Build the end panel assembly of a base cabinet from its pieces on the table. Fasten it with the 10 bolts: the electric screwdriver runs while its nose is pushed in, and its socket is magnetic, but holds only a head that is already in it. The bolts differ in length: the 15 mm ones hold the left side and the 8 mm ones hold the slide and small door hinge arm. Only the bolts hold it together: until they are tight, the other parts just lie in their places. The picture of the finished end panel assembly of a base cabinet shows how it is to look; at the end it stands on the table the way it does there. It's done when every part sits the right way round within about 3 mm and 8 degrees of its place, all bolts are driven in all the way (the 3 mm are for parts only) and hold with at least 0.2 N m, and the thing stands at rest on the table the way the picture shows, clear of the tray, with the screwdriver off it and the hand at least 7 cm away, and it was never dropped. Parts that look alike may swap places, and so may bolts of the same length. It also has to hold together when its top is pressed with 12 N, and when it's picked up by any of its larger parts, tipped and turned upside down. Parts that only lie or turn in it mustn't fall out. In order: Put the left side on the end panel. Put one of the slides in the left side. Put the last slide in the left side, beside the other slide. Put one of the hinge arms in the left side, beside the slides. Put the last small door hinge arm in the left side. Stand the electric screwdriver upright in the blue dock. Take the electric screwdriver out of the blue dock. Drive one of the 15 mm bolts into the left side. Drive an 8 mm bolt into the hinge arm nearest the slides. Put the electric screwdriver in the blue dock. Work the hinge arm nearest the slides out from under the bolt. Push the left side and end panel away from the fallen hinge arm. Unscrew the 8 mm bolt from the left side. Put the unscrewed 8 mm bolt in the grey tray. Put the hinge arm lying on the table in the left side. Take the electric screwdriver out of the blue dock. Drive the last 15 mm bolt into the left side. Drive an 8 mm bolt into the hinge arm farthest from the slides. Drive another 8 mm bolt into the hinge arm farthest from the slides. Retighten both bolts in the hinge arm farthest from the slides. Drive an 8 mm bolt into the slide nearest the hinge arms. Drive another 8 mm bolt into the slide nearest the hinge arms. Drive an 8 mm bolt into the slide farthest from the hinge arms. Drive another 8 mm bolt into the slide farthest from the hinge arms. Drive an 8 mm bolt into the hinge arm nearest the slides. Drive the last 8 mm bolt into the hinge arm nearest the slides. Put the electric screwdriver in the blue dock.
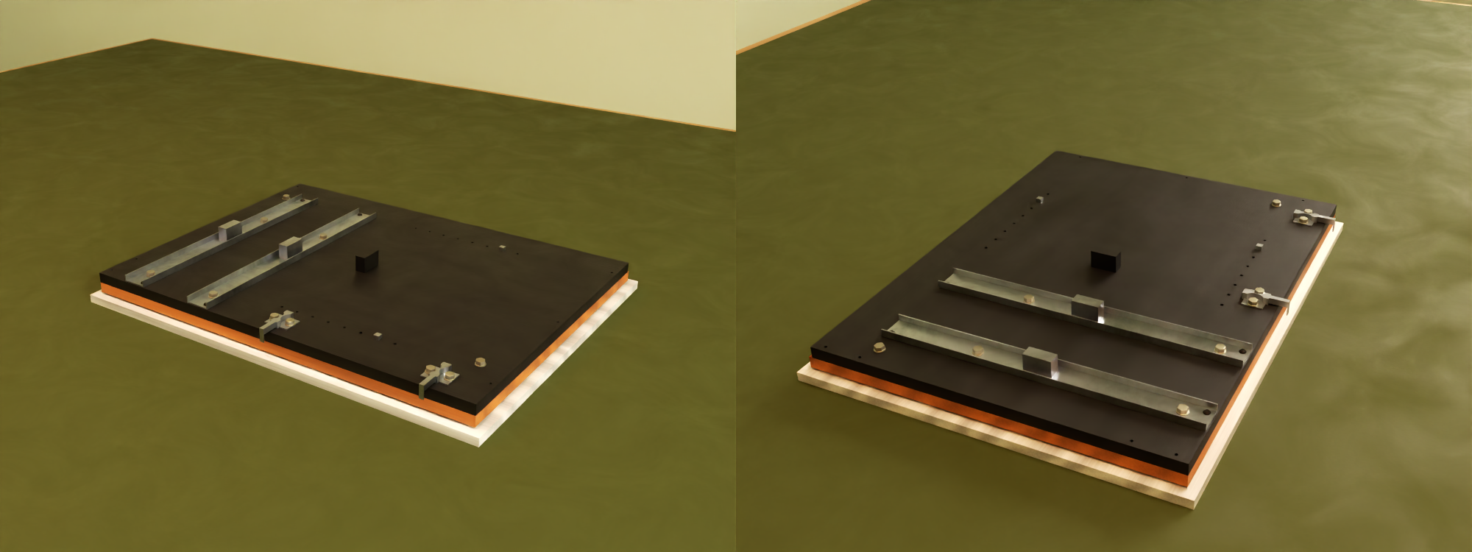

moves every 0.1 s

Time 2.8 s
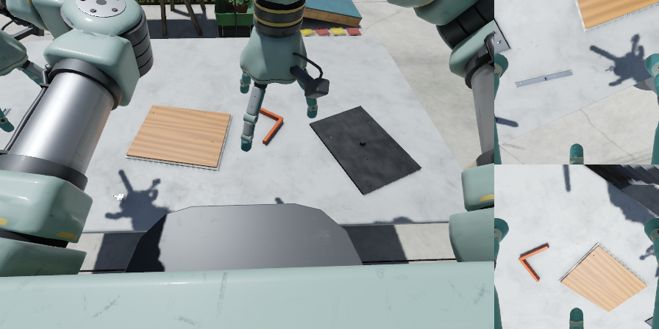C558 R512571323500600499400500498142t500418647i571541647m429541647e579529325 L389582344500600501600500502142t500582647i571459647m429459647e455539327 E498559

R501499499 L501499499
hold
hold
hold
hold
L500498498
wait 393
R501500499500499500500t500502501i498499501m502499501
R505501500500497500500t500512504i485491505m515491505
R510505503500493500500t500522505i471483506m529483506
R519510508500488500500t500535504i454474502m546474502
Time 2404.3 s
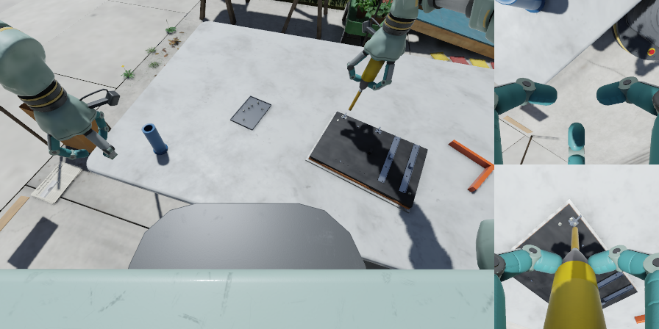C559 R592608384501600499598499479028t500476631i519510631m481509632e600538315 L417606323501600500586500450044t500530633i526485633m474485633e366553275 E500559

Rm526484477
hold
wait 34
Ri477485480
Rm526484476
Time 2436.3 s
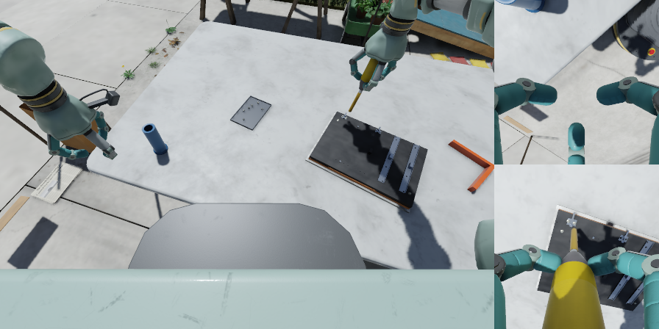C559 R592609384501600498571498429028t500476632i517511632m479508632e600539315 L417606323501600500586500450044t500530633i526485633m474485633e366553275 E500559

hold
hold
hold
R500497497
hold
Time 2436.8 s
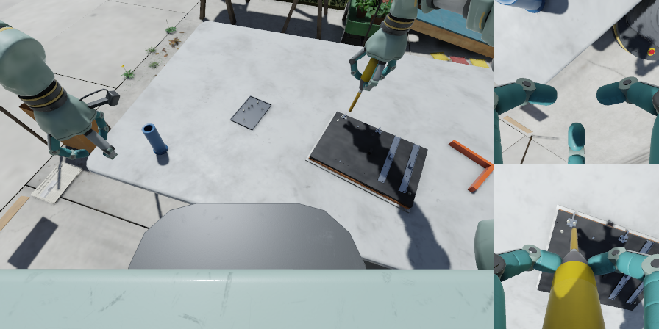C559 R592609384501600497571497429028t500476632i517511632m479508632e600539315 L417606323501600500586500450044t500530633i526485633m474485633e366553275 E500559

Ri477484480m527485476
hold
Rm527486476
Ri477484480
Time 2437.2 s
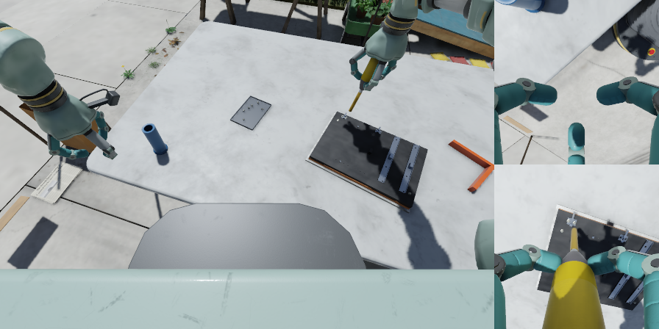C559 R592608384501600497571497429028t500476632i517510632m480508632e600539315 L417606323501600500586500450044t500530633i526485633m474485633e366553275 E500559

hold
hold
hold
Ri477484480
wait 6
Rm527486477
hold
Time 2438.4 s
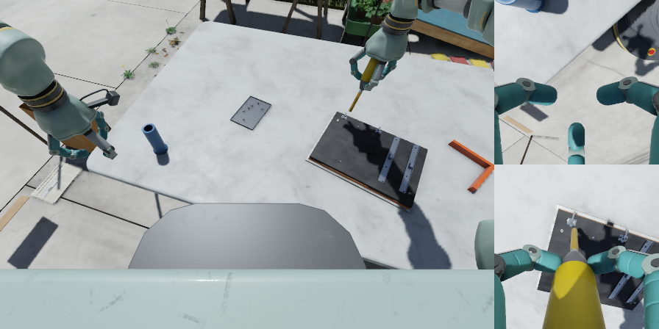C559 R592608384501600497571497429028t500476632i517510632m480509632e600539315 L417606323501600500586500450044t500530633i526485633m474485633e366553275 E500559

Ri478483480
hold
hold
hold
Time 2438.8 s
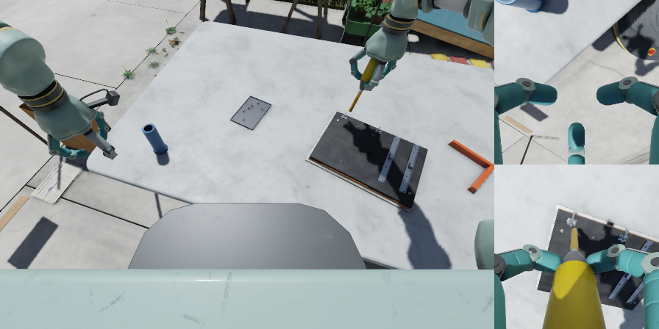C559 R592608384501600497571497429028t500476632i519508632m481510632e600539315 L417606323501600500586500450044t500530633i526485633m474485633e366553275 E500559

Ri476485480
Rm525484477
hold
Ri475486479
hold
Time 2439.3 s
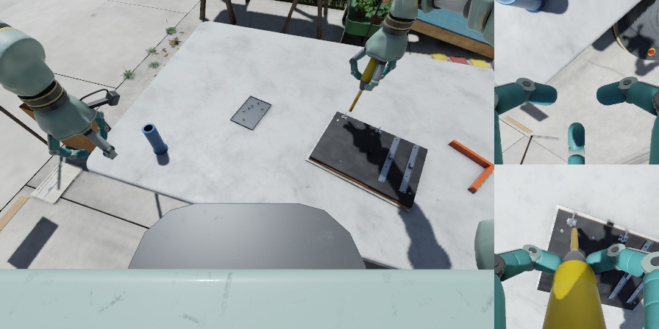C559 R592608384501600497571497429028t500476632i519508632m481510632e600539315 L417606323501600500586500450044t500530633i526485633m474485633e366553275 E500559

hold
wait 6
Rm524483477
Ri475486479
hold
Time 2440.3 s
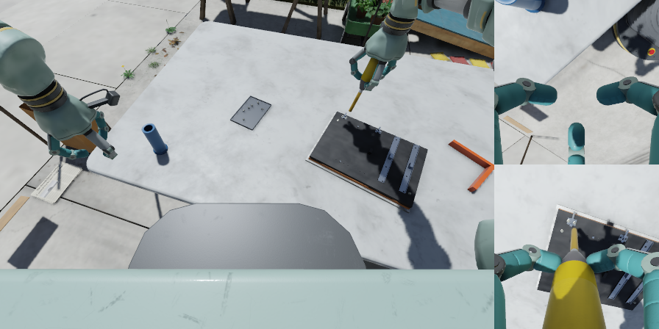C559 R592608384501600497571497429028t500476632i519509632m481510632e600539315 L417606323501600500586500450044t500530633i526485633m474485633e366553275 E500559

hold
hold
hold
hold
hold
hold
hold
hold
Ri475486479
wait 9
Ri475487479
hold
hold
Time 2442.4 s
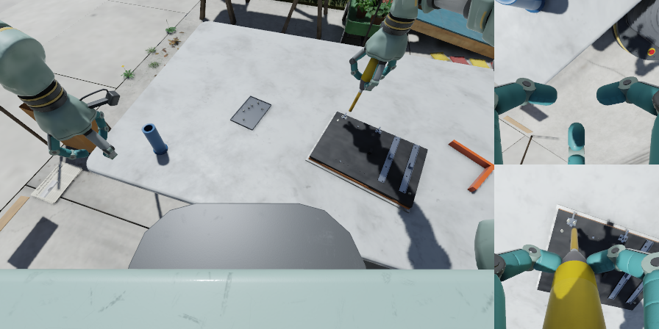C559 R592608384501600497571497429028t500476632i518509632m481510632e600539315 L417606323501600500586500450044t500530633i526485633m474485633e366553275 E500559

hold
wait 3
Rm524483478
hold
hold
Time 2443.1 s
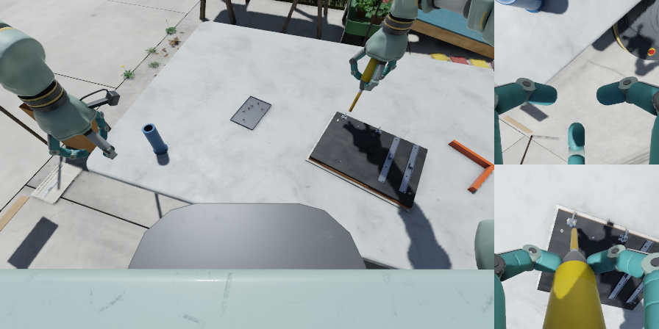C559 R592608384501600497571497429028t500476632i518509632m481510632e600539315 L417606323501600500586500450044t500530633i526485633m474485633e366553275 E500559

hold
hold
hold
hold
hold
hold
hold
hold
Ri476486478
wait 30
Rm525484479
hold
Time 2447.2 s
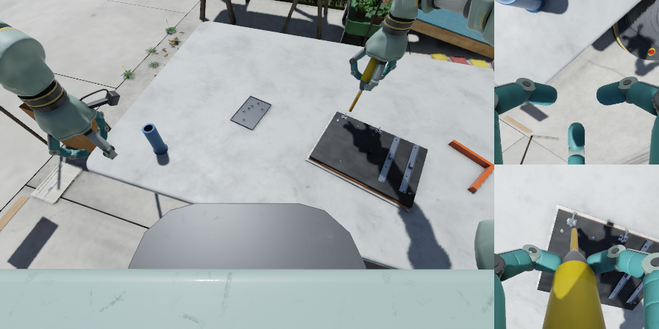C559 R592608384501600497571497429028t500476632i518509632m481510632e600539315 L417606323501600500586500450044t500530633i526485633m474485633e366553275 E500559

hold
Ri476486478
hold
hold
hold
hold
hold
hold
hold
hold
hold
hold
hold
hold
hold
hold
hold
hold
hold
hold
hold
hold
hold
hold
hold
hold
hold
hold
Rt500521485i475486478
hold
hold
hold
hold
hold
hold
Rm524484479
hold
hold
hold
hold
hold
hold
hold
hold
hold
hold
hold
hold
hold
hold
hold
hold
hold
hold
hold
hold
hold
hold
hold
hold
hold
hold
hold
hold
hold
hold
hold
hold
hold
Rm524484480
hold
hold
hold
hold
hold
hold
hold
hold
hold
hold
hold
hold
hold
Ri476486477
hold
hold
hold
Ri476486478
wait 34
Rm525484480
hold
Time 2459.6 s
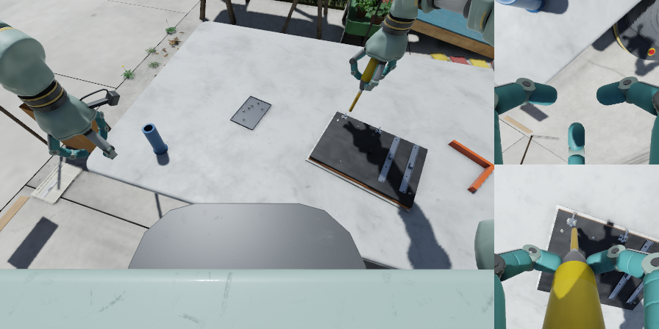C559 R592608384501600497571497429028t500476632i518509632m481510632e600539315 L417606323501600500586500450044t500530633i526485633m474485633e366553275 E500559

Rt500522485
Rm525484479
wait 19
Ri476487479
hold
hold
